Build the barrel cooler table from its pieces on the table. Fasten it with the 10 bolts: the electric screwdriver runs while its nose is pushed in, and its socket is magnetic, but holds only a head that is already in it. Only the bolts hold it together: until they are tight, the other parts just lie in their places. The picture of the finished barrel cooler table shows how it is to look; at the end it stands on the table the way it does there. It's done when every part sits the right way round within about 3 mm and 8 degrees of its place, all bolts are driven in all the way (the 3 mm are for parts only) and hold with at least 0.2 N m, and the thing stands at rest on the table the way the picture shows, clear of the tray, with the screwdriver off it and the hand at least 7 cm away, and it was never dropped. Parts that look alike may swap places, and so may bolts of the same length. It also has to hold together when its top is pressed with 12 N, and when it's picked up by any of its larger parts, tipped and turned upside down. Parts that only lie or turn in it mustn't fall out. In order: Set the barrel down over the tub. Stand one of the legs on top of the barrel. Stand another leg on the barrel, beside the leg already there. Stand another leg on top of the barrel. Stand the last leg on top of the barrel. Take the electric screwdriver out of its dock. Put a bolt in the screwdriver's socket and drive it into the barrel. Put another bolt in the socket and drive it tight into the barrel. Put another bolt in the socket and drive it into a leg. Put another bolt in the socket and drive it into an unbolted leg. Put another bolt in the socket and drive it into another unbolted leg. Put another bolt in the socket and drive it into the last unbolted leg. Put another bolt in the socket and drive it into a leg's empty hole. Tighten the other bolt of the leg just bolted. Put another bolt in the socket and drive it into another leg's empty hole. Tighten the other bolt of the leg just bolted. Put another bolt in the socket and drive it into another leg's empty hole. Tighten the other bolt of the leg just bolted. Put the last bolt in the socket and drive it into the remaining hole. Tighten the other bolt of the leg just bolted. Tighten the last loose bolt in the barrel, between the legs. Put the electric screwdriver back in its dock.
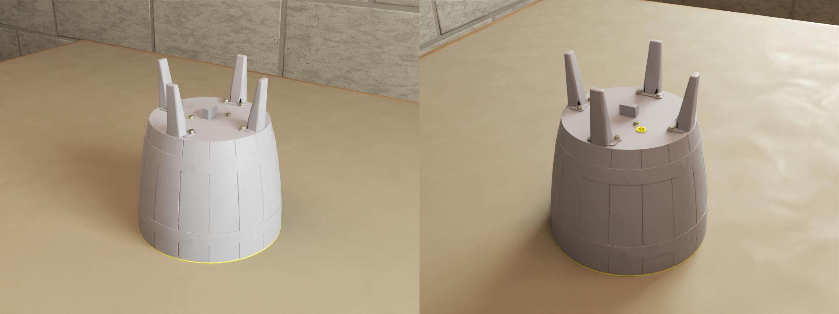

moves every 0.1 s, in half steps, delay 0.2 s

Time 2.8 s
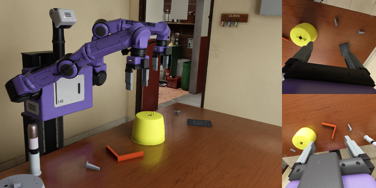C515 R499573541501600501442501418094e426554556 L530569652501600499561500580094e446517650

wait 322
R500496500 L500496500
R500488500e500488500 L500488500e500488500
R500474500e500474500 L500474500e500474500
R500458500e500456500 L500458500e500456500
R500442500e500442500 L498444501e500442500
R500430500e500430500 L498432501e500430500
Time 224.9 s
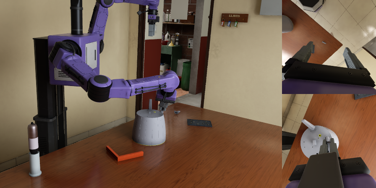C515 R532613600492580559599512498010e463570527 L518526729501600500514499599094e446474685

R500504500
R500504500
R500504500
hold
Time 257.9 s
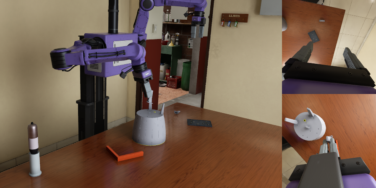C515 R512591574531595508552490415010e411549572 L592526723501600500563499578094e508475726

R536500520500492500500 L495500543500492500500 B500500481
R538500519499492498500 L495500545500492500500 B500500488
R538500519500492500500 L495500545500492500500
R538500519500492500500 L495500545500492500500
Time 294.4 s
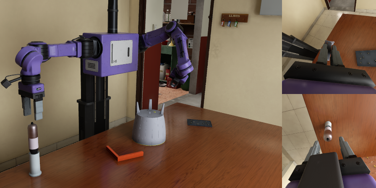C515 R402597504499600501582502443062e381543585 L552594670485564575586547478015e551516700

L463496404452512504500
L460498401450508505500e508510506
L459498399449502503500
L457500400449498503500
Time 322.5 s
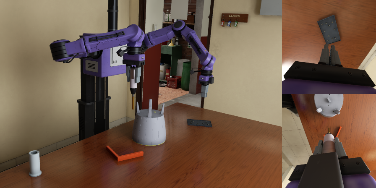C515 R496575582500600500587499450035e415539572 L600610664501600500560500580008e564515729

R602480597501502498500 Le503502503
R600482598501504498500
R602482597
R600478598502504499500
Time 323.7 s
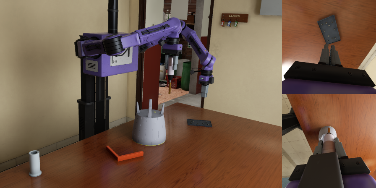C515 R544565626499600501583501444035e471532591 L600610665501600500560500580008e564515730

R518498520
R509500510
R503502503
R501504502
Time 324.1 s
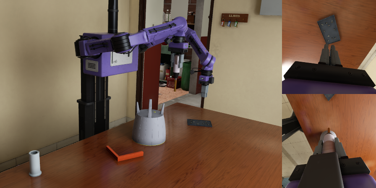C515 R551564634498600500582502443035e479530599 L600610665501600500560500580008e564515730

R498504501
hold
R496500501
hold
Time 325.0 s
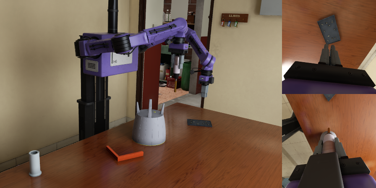C515 R551566634498600501582502443035e479531599 L600610665501600500560500580008e564515730

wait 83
L500504500499504498500
L502514499497510497500
L503528497493520496500
L505542495488532493500
L506552492485540491500
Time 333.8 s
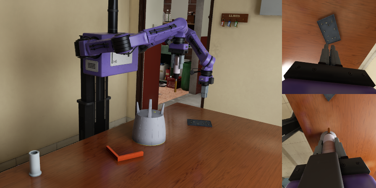C515 R551566634498600500582502443035e479531599 L600611664502600499562500578008e564515730

L508558490485544489500
L509562487485546489500
L507560486483548490500
L507560486483548490500
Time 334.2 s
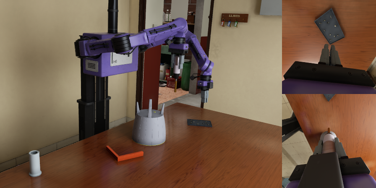C515 R551566634498600500582502443035e479531599 L601620663505599490579502561008e567521732

L507558488483548490500
L505558488483546490500e514556521
L505558488483544490500
L503562489485540489500
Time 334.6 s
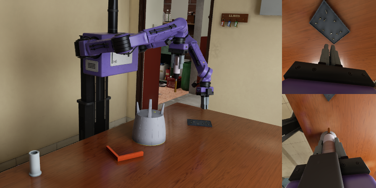C515 R551566634498600501582502443035e479531599 L602629661506598480591502541008e569527733

L502570493487532491500
L500574494492522494500
L499568496
L499554498
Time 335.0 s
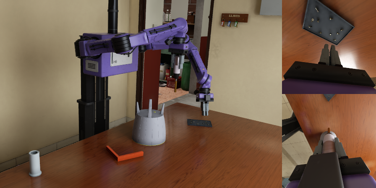C515 R551566634498600500582502443035e479531599 L602639660506596471598500520008e570536736

L500534500
L498520501
L500510500
L498508501
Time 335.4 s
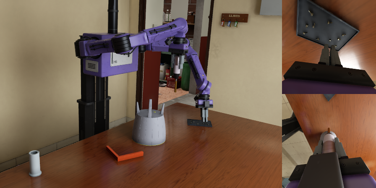C515 R551566634498600500582502443035e479531599 L602648659506595470599499517008e571543733

L498506501
L500506500
hold
hold
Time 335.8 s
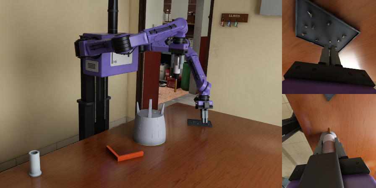C515 R551566634498600500582502443035e479531599 L602649659506595470599499517008e571544733

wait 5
L498498501
hold
hold
hold
hold
L498500501498498501500
L498502501
L498504501
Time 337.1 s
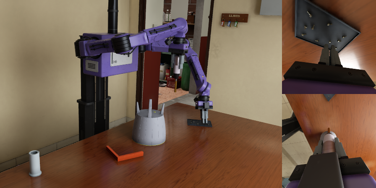C515 R551566634498600500582502443035e479531599 L602649659506595470599499517008e571544733

L499506502
hold
L498504501
L498504501
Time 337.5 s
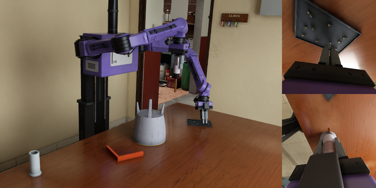C515 R551566634498600500582502443035e479531599 L602650660506595469598500518008e571545733

L500506500
hold
L500504500
L500504500
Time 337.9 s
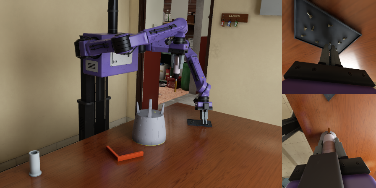C515 R551566634498600500582502443035e479531599 L602651660506595469598500518008e571545733

hold
L500504500
L498504501
hold
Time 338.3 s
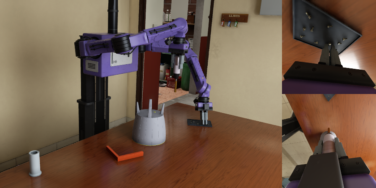C515 R551566634498600500582502443035e479531599 L602652660506595469598500518008e570546732

hold
L500500500
hold
hold
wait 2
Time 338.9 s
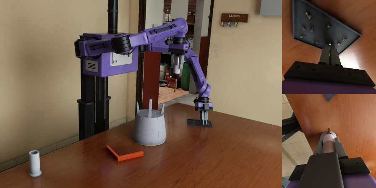C515 R551566634498600500582502443035e479531599 L602652660506595469598500518007e570546732

hold
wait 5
L498500501500500500497
hold
hold
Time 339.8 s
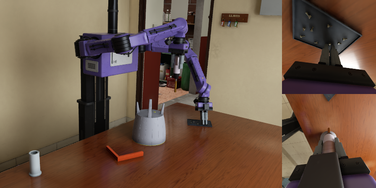C515 R551566634498600500582502443035e479531599 L602652660506595469598500518008e570546732

hold
hold
L500500500
L500500500500500500496
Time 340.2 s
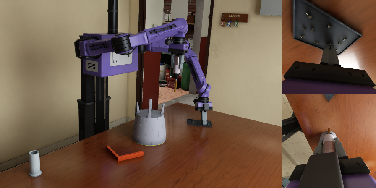C515 R551566634498600501582502443035e479531599 L602652660506595469598500518002e570546732

hold
hold
L500500500500500500509
hold
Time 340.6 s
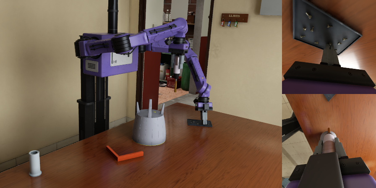C515 R551566634498600500582502443035e479531599 L602652660506595469598500518001e570546732

hold
L500500500500500500509
hold
hold
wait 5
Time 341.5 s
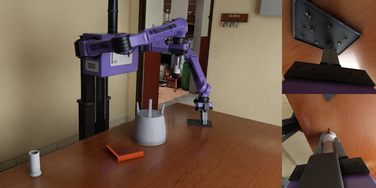C515 R551566634498600500582502443035e479531599 L602652660506595469598500518002e570546732

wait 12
L498486501
L498466499500498500500
L493450498502494506500
L484448496506486515500
L476456494508478525500
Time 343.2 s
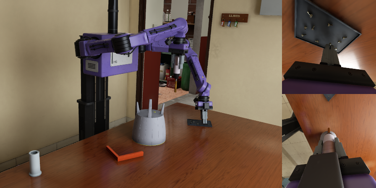C515 R552566634498600501582502443035e479531599 L602648659506595470598500519002e571543733

L469466492510472530500
L466474490511468534500
L464476489511466534500
L464478489512466536500
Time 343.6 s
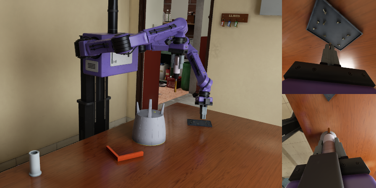C515 R551566634498600500582502443035e479531599 L599642658497596474595511530002e570540733

L464478489512468536500
L464478489512468536500
L463478487511468534500
L463478487511466534500
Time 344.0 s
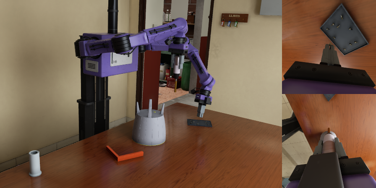C515 R551566634498600500582502443035e479531599 L593639657483596478584526548002e570540730

L463478487511466534500
L463476487512466536500
L462476487512468536500
L463474487512468536500e498514494
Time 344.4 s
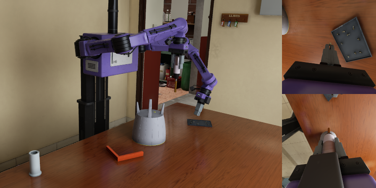C515 R551566634498600500582502443035e479531599 L588635654469593480567537564002e570541727

L465474484511468534500
L467474484511468534500
L465474484511468534500
L465476484512466536500
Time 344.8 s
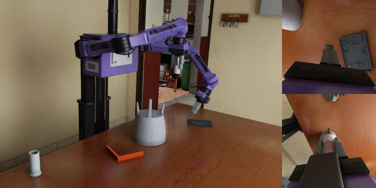C515 R551566634498600501582502443035e479531599 L583632652455587479546543577002e569542726

L465476484512466536500
L465476484512466536500
L465474484511468534500
L467474484511468534500
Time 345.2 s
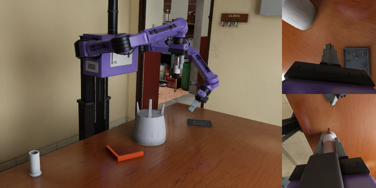C515 R551566634498600501582502443035e479531599 L578628650443578474522545587002e569544725

L466472482511468534500
L466472482512466536500
L466472482512466536500
L467474484512466536500
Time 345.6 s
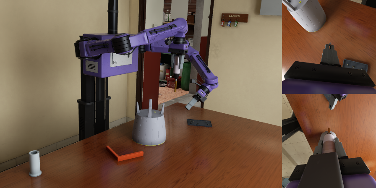C515 R551566634498600501582502443035e479531599 L573624647434568468498541591002e569545726

L467474484511466534500
L467474484511466534500
L469474483511466534500
L471474483509466535500
